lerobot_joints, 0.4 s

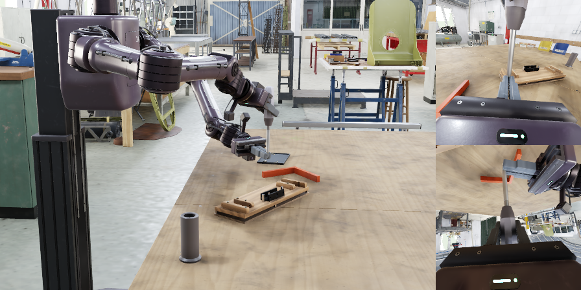R joints 82 44 -89 115 -31 -23 96, 548 37 984, 56 62 -54, -74 67 0, 29. L joints 60 49 -113 96 34 9 -115, 536 38 847, 58 -81 -10, -81 -58 1, 2. Torso joints 683. Base. Camera 560 -1653 1265, -10 97 -22, 99 10 0
{"right_j1.pos": 81.6, "right_j2.pos": 43.6, "right_j3.pos": -88.9, "right_j4.pos": 114.6, "right_j5.pos": -30.5, "right_j6.pos": -23.2, "right_j7.pos": 95.9, "right_grip.pos": 27, "left_j1.pos": 60.2, "left_j2.pos": 49.3, "left_j3.pos": -112.5, "left_j4.pos": 96.4, "left_j5.pos": 34.0, "left_j6.pos": 9.3, "left_j7.pos": -114.8, "left_grip.pos": 2, "t1.pos": 683.2, "forward.pos": 0.0, "left.pos": 0.0, "turn_left.pos": 0.0}

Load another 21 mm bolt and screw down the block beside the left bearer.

{"right_j1.pos": 81.0, "right_j2.pos": 39.7, "right_j3.pos": -87.9, "right_j4.pos": 116.4, "right_j5.pos": -36.0, "right_j6.pos": -38.0, "right_j7.pos": 107.4, "right_grip.pos": 0, "left_j1.pos": 55.2, "left_j2.pos": 47.5, "left_j3.pos": -110.9, "left_j4.pos": 100.8, "left_j5.pos": 41.4, "left_j6.pos": -5.3, "left_j7.pos": -120.2, "left_grip.pos": 0, "t1.pos": 685.0, "forward.pos": 0.0, "left.pos": 0.0, "turn_left.pos": 0.0}
